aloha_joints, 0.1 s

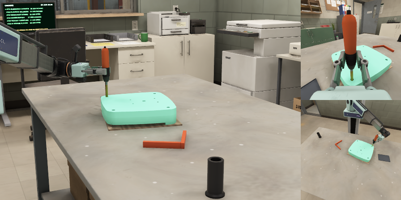R joints -57 72 146 146 -88 -98 -72, 612 441 173, 75 -66 0, -66 -75 0, 29. Torso joints 675. Base. Camera 43 -1250 473, 40 88 -23, 91 -42 -1
[-0.990, 1.256, 0.146, 0.146, -1.543, -1.707, -1.256, 0.31, 0.675, 0.000, 0.000, 0.000]

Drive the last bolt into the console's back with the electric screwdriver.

[-0.990, 1.253, 0.146, 0.146, -1.542, -1.707, -1.253, 0.20, 0.675, 0.000, 0.000, 0.000]
